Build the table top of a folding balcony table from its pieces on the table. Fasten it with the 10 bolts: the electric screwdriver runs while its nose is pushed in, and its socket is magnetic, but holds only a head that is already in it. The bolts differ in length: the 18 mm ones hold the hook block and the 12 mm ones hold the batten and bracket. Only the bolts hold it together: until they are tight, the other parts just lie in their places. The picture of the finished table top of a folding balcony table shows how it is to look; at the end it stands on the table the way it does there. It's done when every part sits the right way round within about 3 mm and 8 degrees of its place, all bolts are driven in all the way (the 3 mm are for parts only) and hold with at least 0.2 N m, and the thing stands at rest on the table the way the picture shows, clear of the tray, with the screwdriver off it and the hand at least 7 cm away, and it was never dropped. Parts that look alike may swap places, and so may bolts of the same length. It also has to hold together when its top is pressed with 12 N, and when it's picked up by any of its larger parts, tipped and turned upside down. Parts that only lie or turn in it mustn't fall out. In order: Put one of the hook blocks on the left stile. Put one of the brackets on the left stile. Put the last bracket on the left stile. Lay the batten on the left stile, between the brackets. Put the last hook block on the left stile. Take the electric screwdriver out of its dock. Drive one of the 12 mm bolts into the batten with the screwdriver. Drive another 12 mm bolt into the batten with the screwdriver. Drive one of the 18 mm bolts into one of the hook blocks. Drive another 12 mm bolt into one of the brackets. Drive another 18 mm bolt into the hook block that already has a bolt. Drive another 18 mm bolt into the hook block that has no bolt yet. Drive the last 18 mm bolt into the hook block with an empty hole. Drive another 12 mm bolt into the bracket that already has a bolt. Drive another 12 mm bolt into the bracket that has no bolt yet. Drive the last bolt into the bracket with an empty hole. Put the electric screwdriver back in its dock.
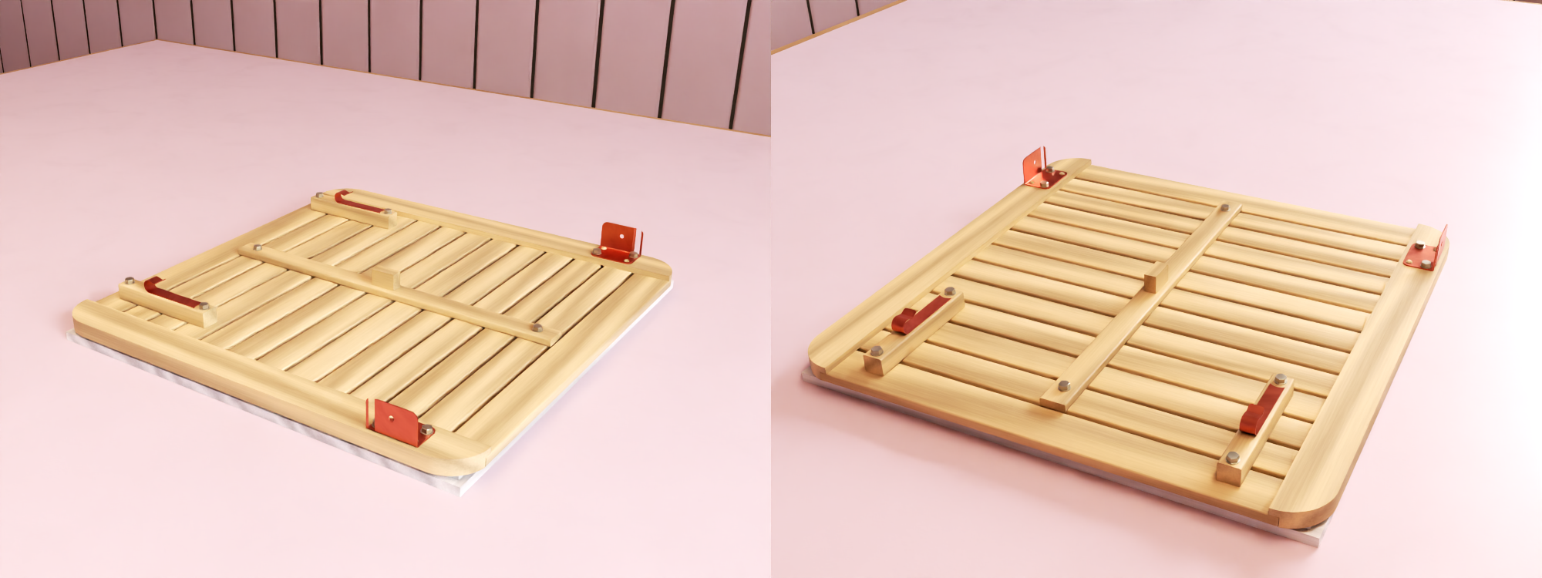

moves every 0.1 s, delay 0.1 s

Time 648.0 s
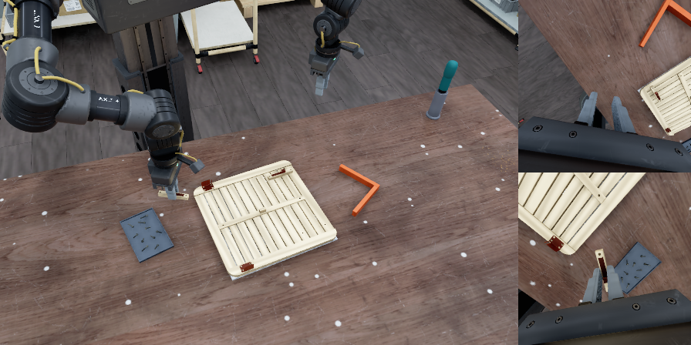C548 R447728437500600500486500401011e401629411 L548705521499600499457499410027e581610564

R477501494500505500500 L492500474501506499500 B492499521
R474501494500506500500 L492500472501506500500
R474501494500506500500 L492500471500506500500 B504500501
R479501495501505500500 L493500477500505500500 B508500500
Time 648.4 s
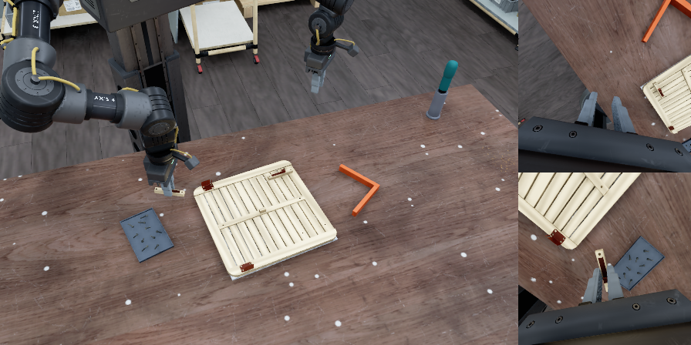C548 R442728438500600500483500401011e398629411 L545705518499600500454499411027e578610563

R488500497 L496500486 B507500501
R496500500 B510500506
R503499503 L502500505500499500500 B520500515
R511499503499498500500e514497501 L504500512500497500500 B536500526
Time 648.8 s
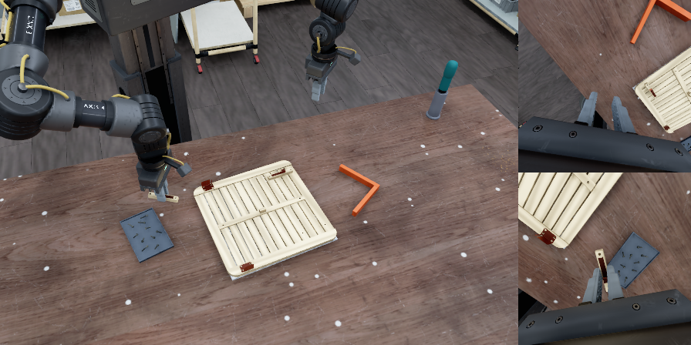C548 R441728434500600500481500402011e395629407 L546705511500600500451500413027e579611555

R520502500500496501500 L508502515500496500500 B548501536
R523503498501495501500 L510504515500496501500 B554502541
R519501500500496501500 L507503514500496501500 B555502541
R507498503 B549501535
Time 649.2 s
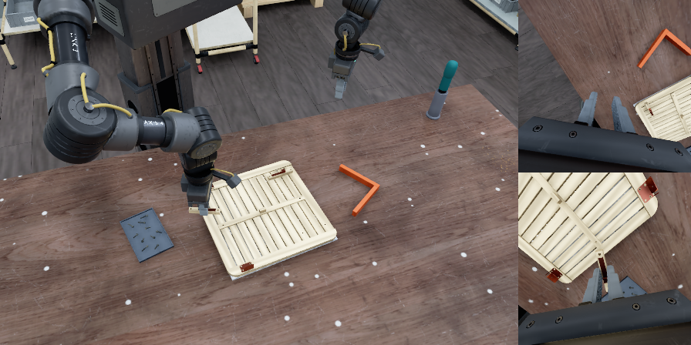C548 R473729422500600501496501400011e426628392 L565705514500600500465499406027e590611561

R496498503499501499500 L497497502500500500500e500496496 B538501528
R487499500500503499500 L495497493500503499500 B522500518
R482499497500504499500 L495497485500504499500
R480498495500504500500 L495497481500505499500
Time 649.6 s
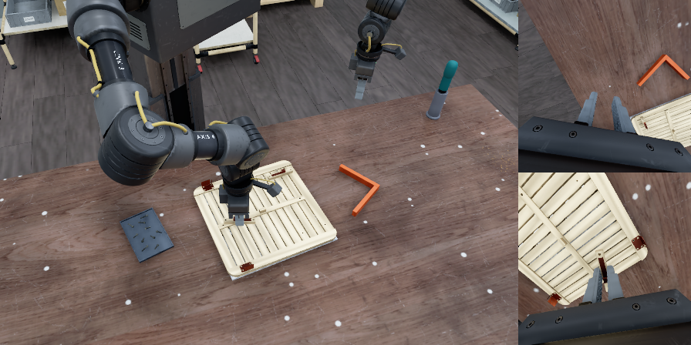C548 R490729415500600500502500400011e450629380 L576706513499600500471499404027e600610563

R481499497500504500500 L495498483500504500500
R488500497500503500500 L497500488500503500500
R496501498 L500501493
hold
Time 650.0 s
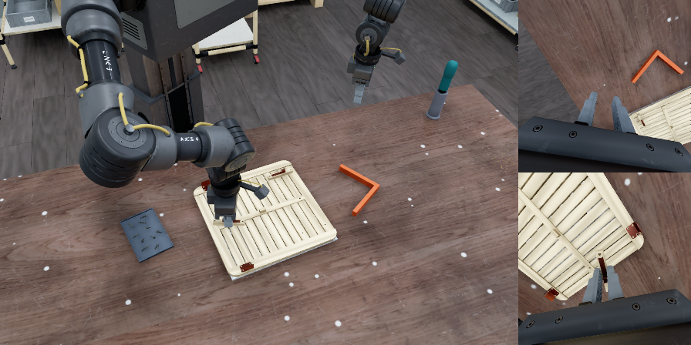C548 R484728414500600500497500400011e445629378 L574705508500600500466500406027e599610557

R500499500
hold
hold
R500500500 L500500501
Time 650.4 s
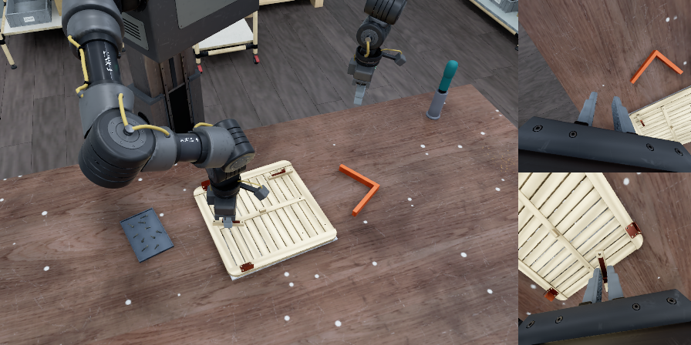C548 R483728414500600500497500400011e444629378 L574705507500600500466500406027e599610556

hold
L500500500
hold
hold
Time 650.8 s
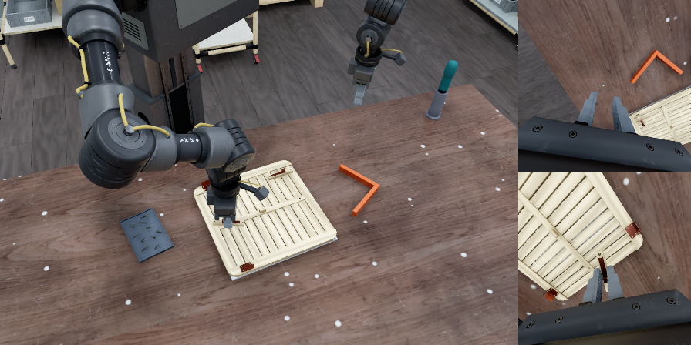C548 R484728414500600500497500400011e444629378 L575705507500600500466500406027e599610556

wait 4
L500500500
hold
hold
hold
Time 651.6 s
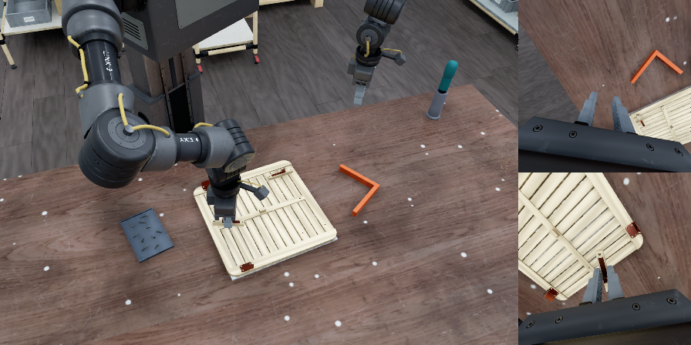C548 R484728414500600500497500400011e444629378 L574705507500600500466500406027e599610556

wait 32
R505500501500501500500
R511500502500503500500
R519501504500508500500
R525501505500515500500
R530500506500523500500
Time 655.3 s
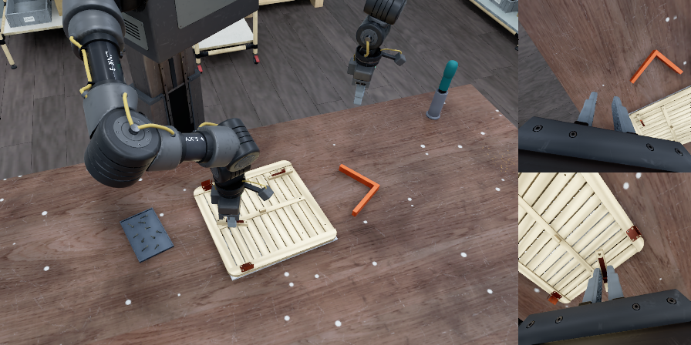C548 R487728414500600500492500400011e447629379 L574705507500600500466500406027e599610556

R532498506500529500500
R532498506500533500500
R531499506500535500500
R528500505499536500500
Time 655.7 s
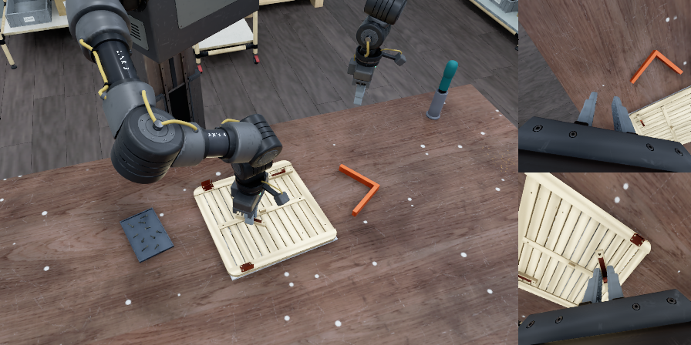C548 R500728417500600501453500412011e458632385 L574705507500600500466500406027e599610556

R526500504499537500500
R525499503500536499500
R524499503500536499500
R523500504500536500500e518500511
